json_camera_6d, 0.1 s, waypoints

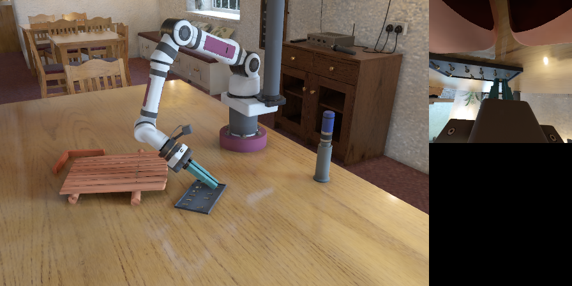R -4 114 1050, 78 62 8, 23 -40 89, 6. Camera 550, -1 -91 -41
{"arm": {"position": [-0.004, 0.114, 1.050], "rotation": [-0.584, 0.674, 0.454, 0.227, -0.401, 0.888], "gripper": 0.006}}

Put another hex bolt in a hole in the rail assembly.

{"arm": {"position": [-0.007, 0.098, 1.042], "rotation": [-0.595, 0.667, 0.449, 0.224, -0.399, 0.889], "gripper": 0.000}}
